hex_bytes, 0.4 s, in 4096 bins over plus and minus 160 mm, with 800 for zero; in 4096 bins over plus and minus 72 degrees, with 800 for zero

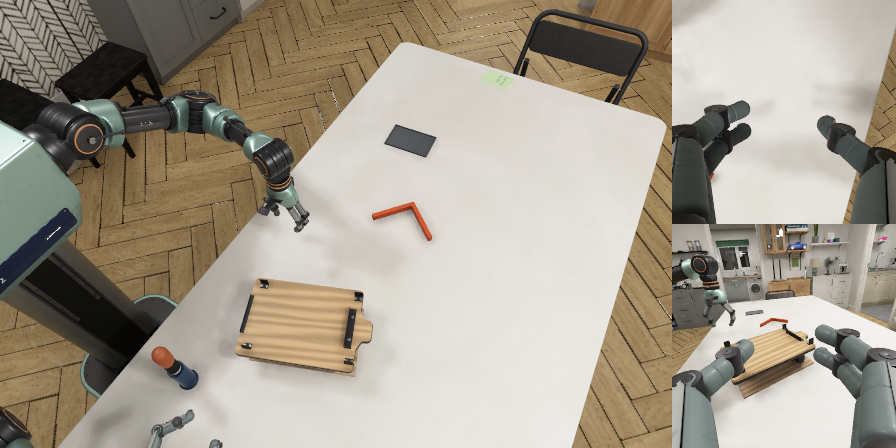R -281 832 125, 67 3 75, 75 1 -67, 55, tips 0 -37 145, 12 36 147, -12 36 146. L -180 972 674, 0 100 -2, -81 1 58, 61, tips 0 40 145, 12 -39 146, -12 -39 146. Base. Camera 1088, -4 83 56, 100 5 0

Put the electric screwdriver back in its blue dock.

8008008008008008008EA8008008008008008008008008007DB8098087FE7F47F982C800800800800800800800800800800800800
